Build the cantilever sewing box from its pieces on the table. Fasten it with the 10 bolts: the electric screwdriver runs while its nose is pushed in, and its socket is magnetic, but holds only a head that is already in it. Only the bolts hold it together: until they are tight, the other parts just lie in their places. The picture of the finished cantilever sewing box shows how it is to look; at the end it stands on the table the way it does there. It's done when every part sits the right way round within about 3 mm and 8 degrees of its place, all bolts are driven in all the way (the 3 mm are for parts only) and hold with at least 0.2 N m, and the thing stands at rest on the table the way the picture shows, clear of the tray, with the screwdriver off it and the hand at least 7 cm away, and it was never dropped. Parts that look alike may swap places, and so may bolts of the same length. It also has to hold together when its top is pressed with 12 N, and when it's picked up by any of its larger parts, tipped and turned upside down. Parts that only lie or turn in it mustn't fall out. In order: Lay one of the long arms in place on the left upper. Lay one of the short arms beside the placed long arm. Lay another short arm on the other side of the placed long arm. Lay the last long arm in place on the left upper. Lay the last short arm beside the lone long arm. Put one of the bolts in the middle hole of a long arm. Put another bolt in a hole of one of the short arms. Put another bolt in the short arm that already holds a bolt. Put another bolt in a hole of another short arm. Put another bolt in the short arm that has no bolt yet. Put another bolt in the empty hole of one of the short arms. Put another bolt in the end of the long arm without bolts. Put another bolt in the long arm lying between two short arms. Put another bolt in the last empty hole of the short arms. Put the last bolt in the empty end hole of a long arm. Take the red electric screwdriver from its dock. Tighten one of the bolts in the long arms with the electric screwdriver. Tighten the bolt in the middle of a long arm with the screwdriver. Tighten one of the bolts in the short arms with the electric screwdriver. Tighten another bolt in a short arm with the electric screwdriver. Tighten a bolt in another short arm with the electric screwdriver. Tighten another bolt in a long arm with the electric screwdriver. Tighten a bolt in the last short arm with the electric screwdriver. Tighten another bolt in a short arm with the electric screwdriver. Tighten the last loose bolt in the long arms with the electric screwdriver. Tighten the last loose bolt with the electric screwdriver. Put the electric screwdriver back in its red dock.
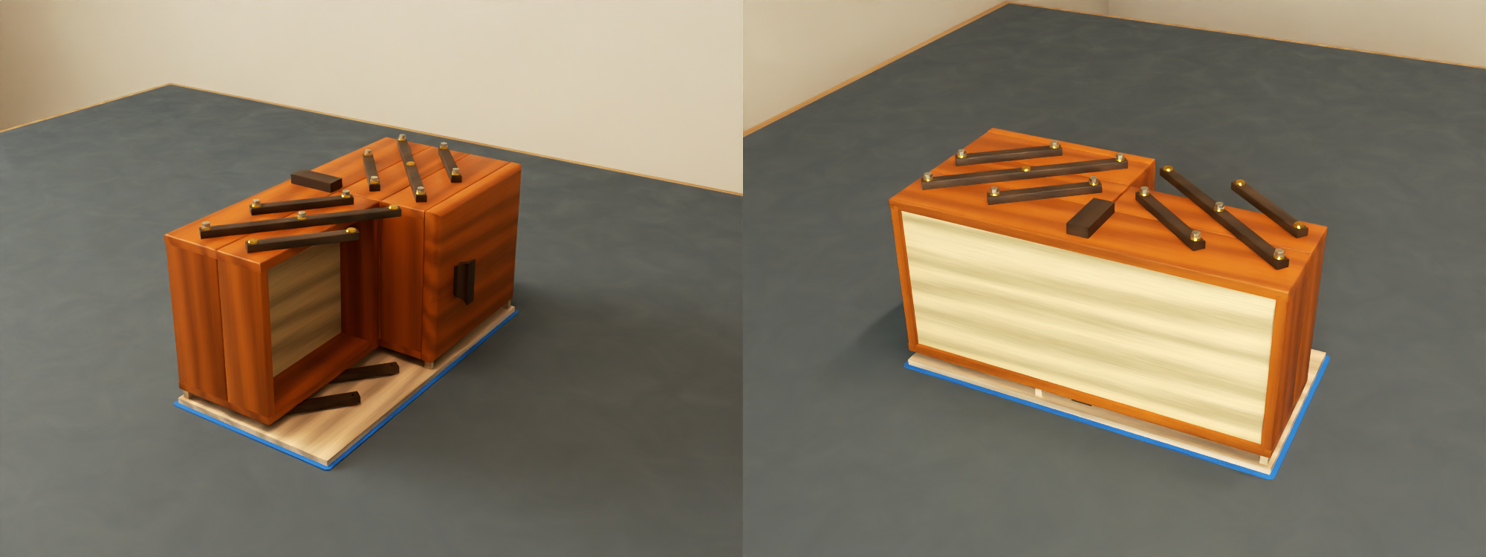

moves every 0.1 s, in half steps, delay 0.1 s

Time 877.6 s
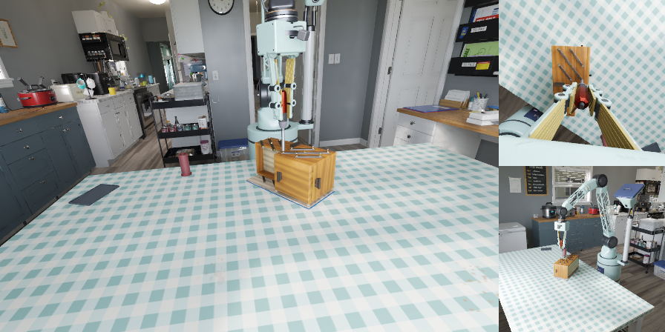C523 R527533436501600500419501442027e531379533

hold
hold
R500506500
hold
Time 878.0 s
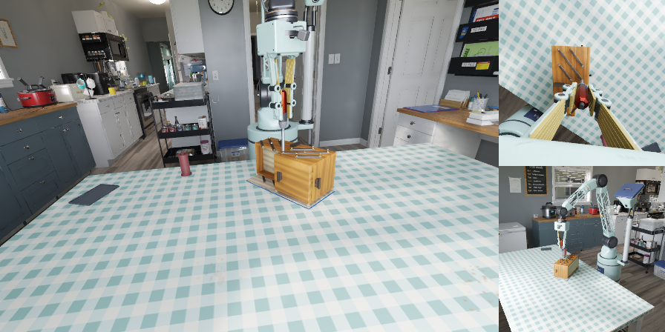C523 R527533436501600500419501442027e531379533

hold
hold
hold
R500506500
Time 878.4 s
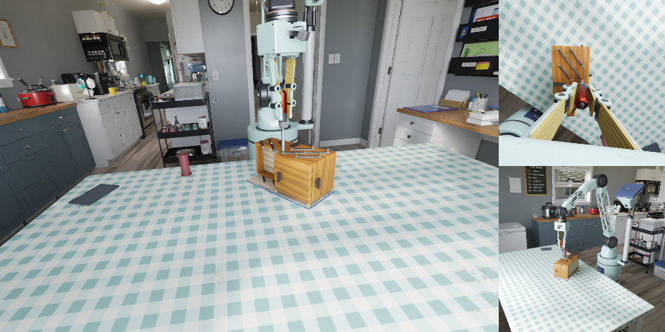C523 R527533436501600500419501442027e531379533

hold
hold
hold
R500506500
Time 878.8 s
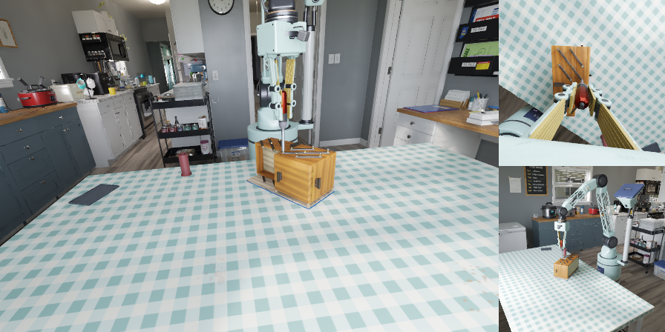C523 R527533436501600500419501442027e531379533

hold
hold
hold
R498506499
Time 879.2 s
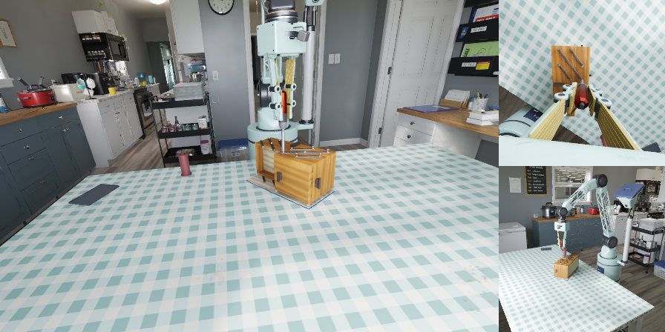C523 R527533436501600500419501442027e531379533

hold
hold
R500506500
hold
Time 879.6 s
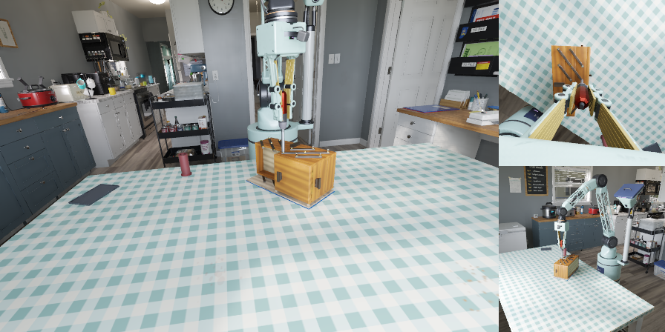C523 R527533436501600500419501442027e531379532

hold
hold
hold
R500506500
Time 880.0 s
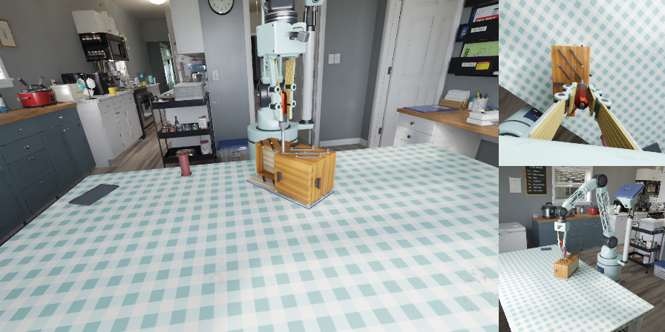C523 R527533436501600500419501441027e531379532

hold
R500506500
hold
hold
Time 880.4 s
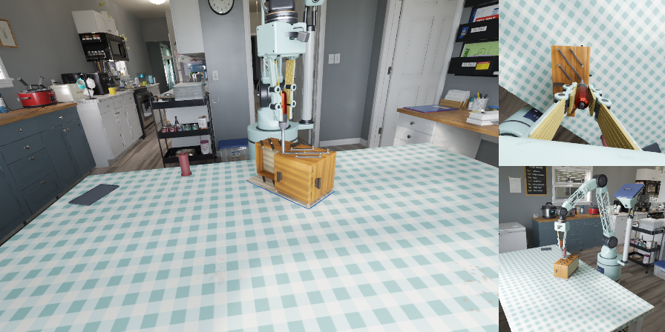C523 R527533436501600500419501442027e531379532

hold
hold
hold
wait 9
R500504500
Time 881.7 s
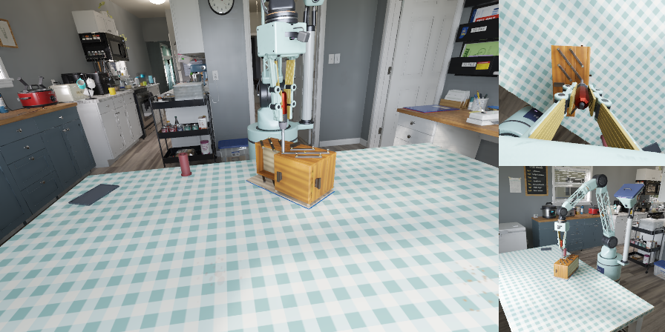C523 R527533436501600500419501442027e531379532

R500500500
R500494500
R500490500
R501484498
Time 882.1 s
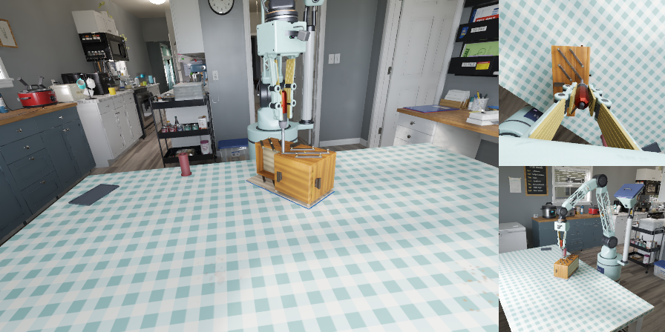C523 R527532436501600500419501442027e531379533

R503474495
R514480483
R526490470
R531498466
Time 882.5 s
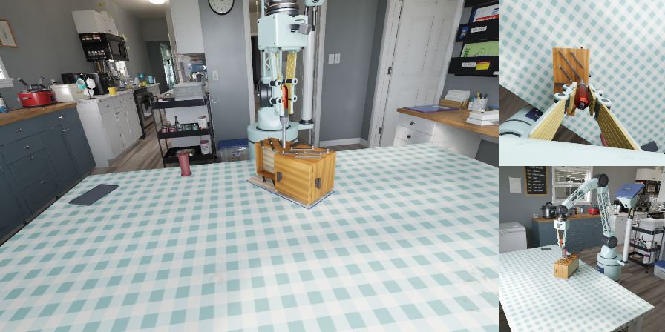C523 R530529434501600499419500442027e532379532

R528502471
R519504479500500497500
R510506490
hold
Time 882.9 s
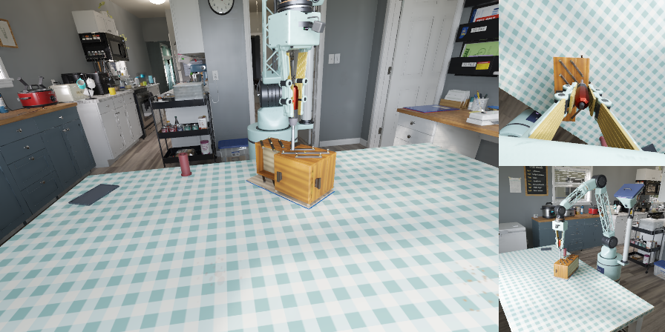C523 R535530428501600501419501442027e534381527

hold
hold
hold
hold
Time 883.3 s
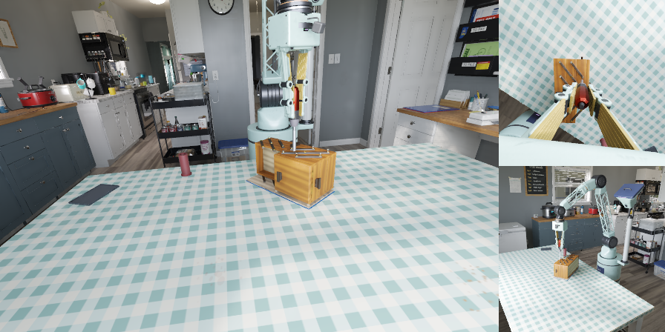C523 R535530428501600500419501442027e533380528

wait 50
R502500497
R506500492
R507502490
R507500490
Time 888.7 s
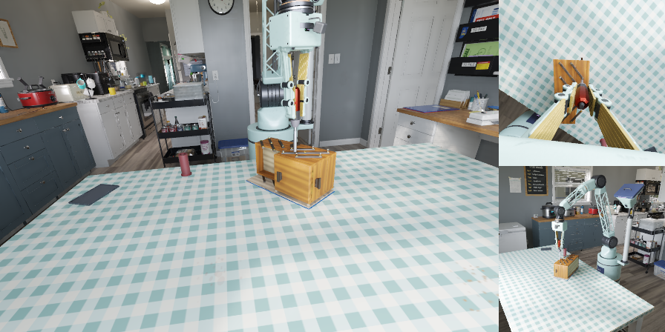C523 R536530427501600501419501442027e534381526

R505500493
R501498498498500499500
hold
hold
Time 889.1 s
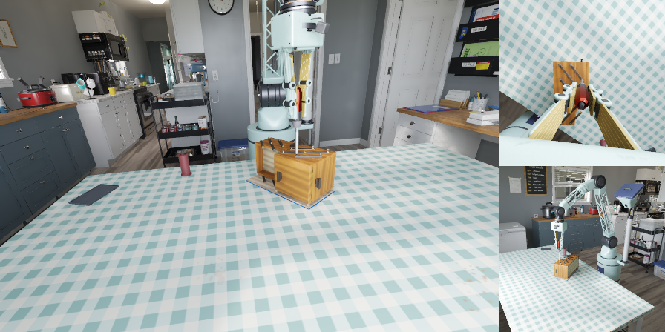C523 R537530426501600500419501442027e534381526

R500500500
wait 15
R499498502
hold
hold
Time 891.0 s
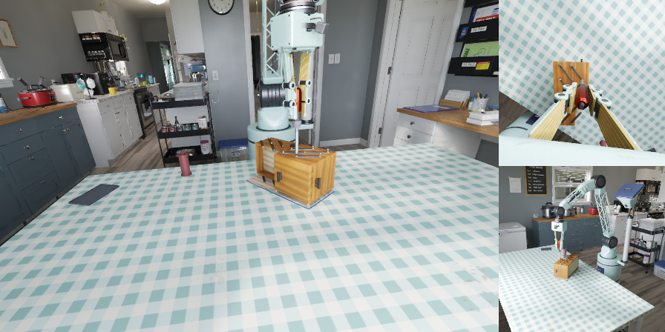C523 R536530426501600500419501442027e534381526

hold
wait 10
R500502500
R500504500
R500506500
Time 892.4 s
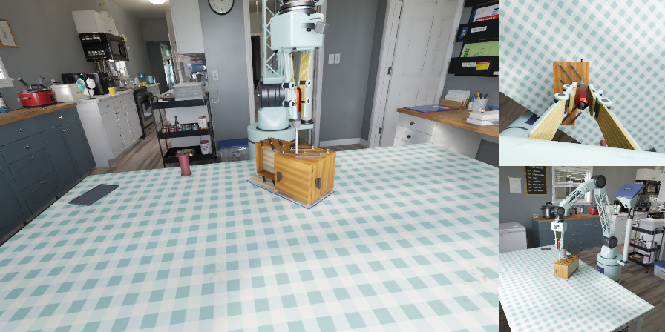C523 R536531426501600500419501442027e534381526

R500504500
R499504502
R499506502
R500506500
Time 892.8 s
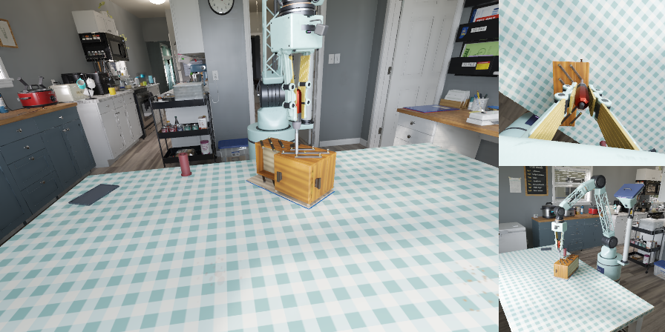C523 R536531426502600499419501442027e534381526

R500506500
R498506499
R498508499
hold
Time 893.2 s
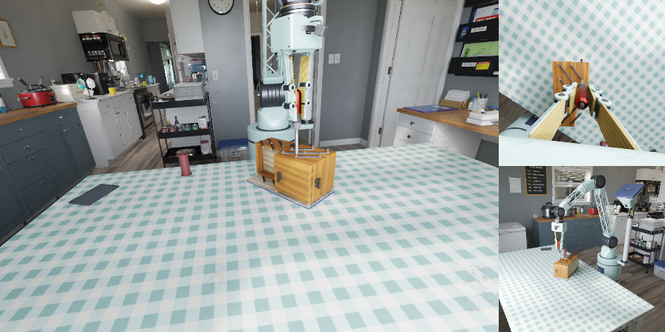C523 R536532426502600500419501442027e534381525

R501508498
hold
R500508500
hold
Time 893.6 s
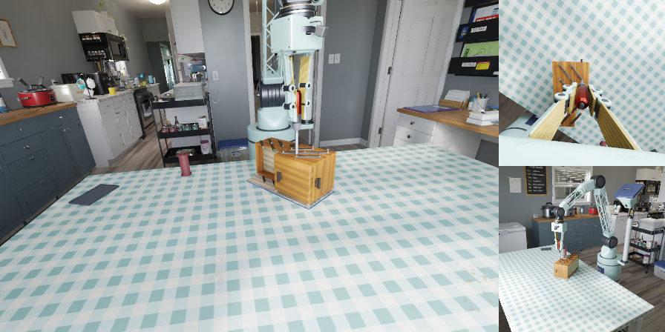C523 R537532426501600500419501442027e534382524

hold
hold
hold
hold
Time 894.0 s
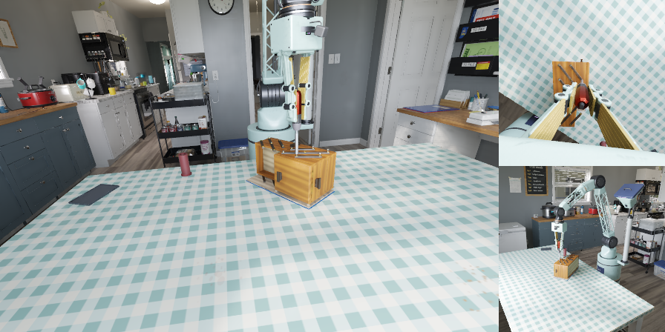C523 R536532426502600500419501442027e534381525

hold
hold
hold
hold
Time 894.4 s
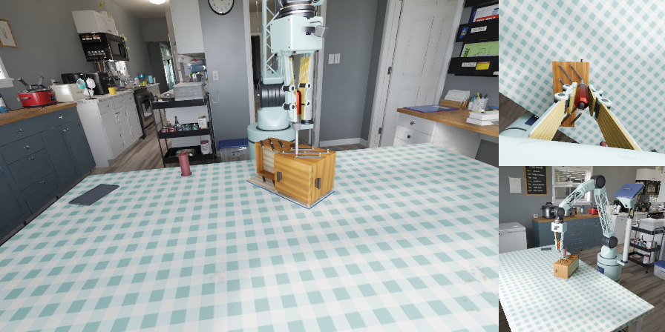C523 R536532426502600500419501442027e534381525

hold
hold
hold
hold
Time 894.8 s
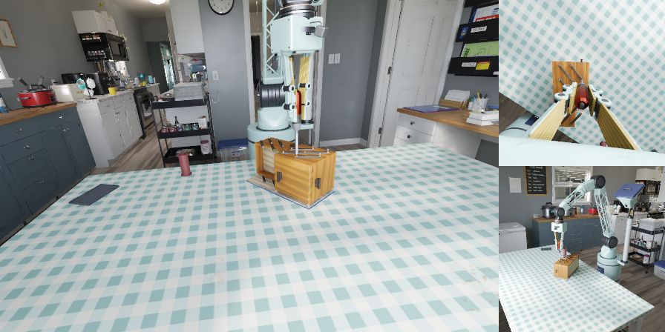C523 R536532426502600500419501442027e534381525

hold
hold
R500508500
hold
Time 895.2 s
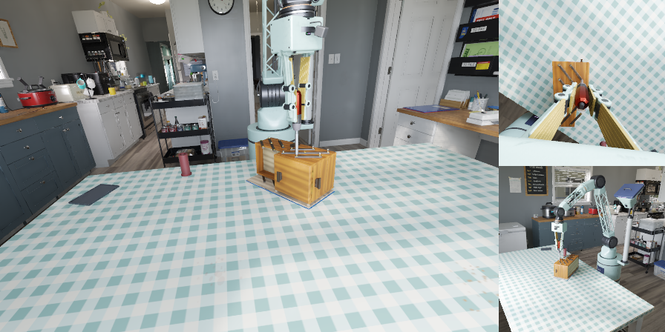C523 R536532426502600500419501442027e534382524

hold
hold
hold
hold
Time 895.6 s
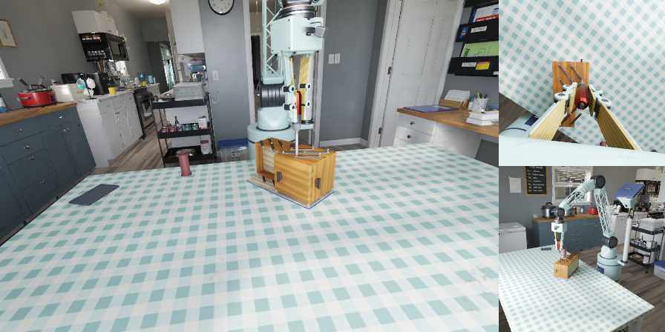C523 R536533426502600500419501442027e534382524

hold
hold
R500508500
hold
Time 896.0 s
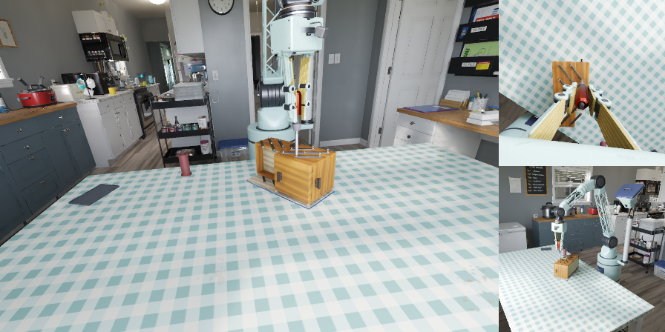C523 R536533426502600500419501442027e534382524

hold
hold
hold
hold
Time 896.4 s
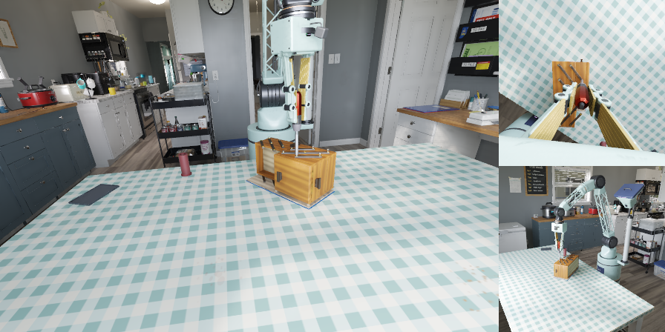C523 R536533426502600500419501442027e534382524

hold
R498508499
hold
hold
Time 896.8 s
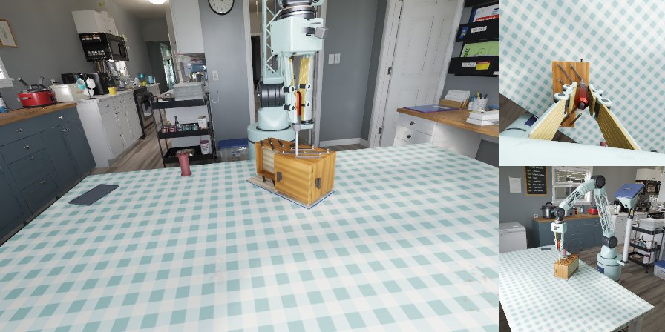C523 R536533426502600500419501442027e534382524

hold
hold
hold
hold
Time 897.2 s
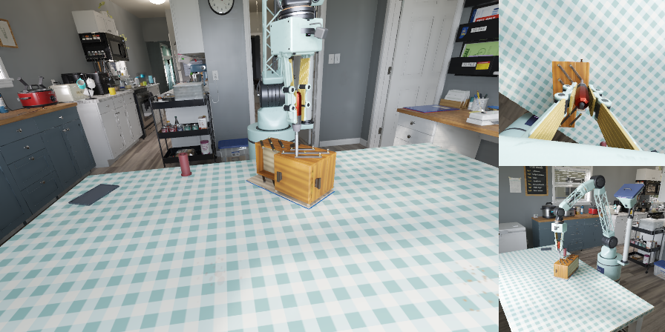C523 R536533426502600500419501442027e534382524

hold
R500508500
hold
hold
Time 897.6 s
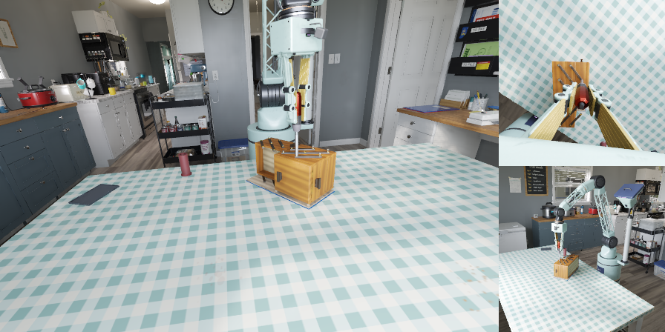C523 R536533426502600500419501442027e534382524

hold
hold
hold
hold
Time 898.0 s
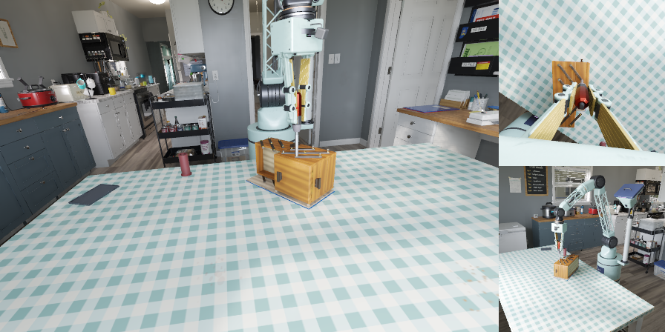C523 R536533426502600500419501442027e534382524

hold
hold
hold
hold
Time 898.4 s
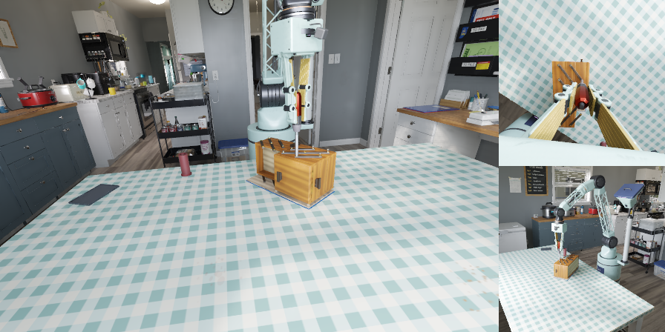C523 R536533426502600500419501442027e534382524

hold
hold
hold
hold
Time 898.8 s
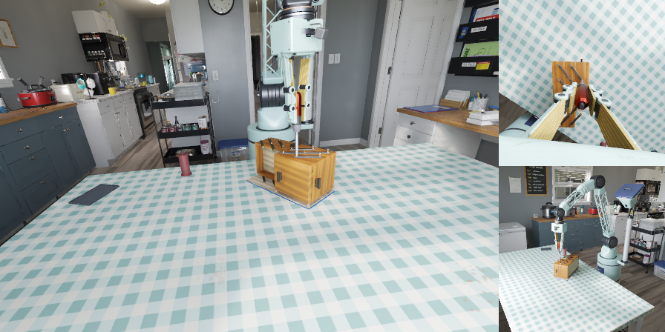C523 R536533426502600500419501442027e534382524

hold
hold
hold
hold
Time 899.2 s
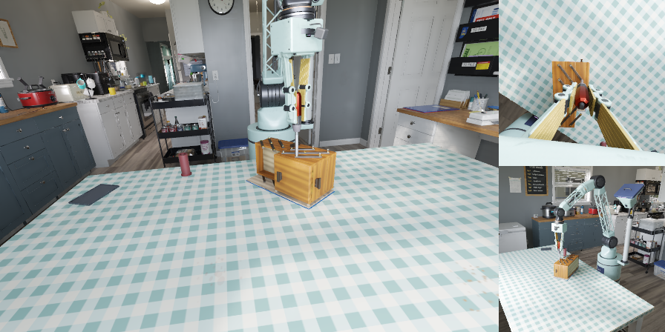C523 R536533426502600500419501442027e534382524

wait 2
R498502499
R498496499
R498490499
R502484504
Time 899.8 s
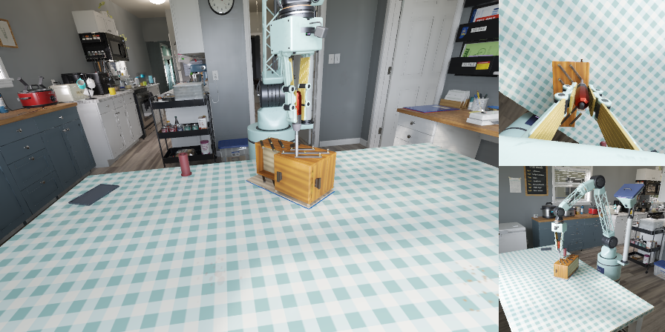C523 R536532426502600500419502442027e534382524

R504476508
R518480520
R532490535
R545496547
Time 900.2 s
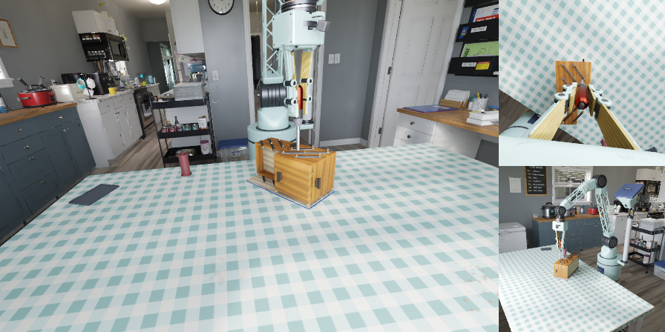C523 R540529430501600499419500442027e535380530

R550498555503500500500
R546498552
R538502544
R526504528
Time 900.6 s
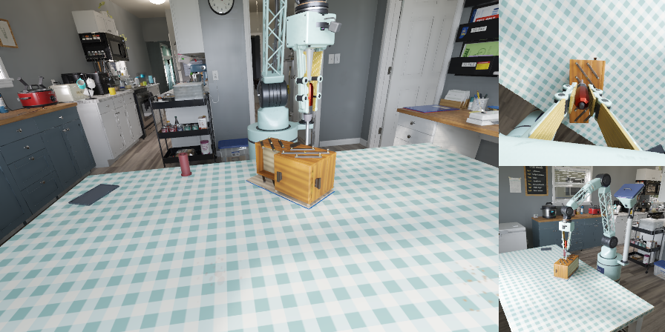C523 R550529441500600499419500442027e538377539

R514504512
R504504505
hold
R500500500500500500500
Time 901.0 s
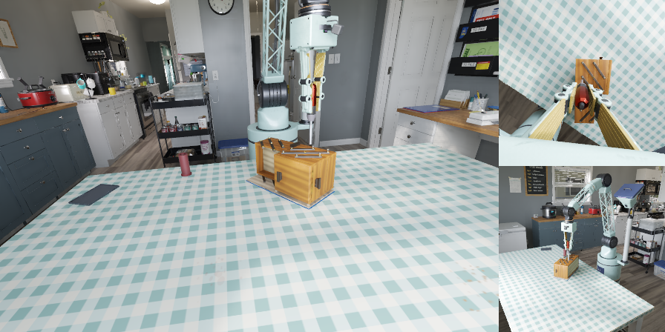C523 R552530443501600501419501442027e538377539

hold
hold
R500498500
hold
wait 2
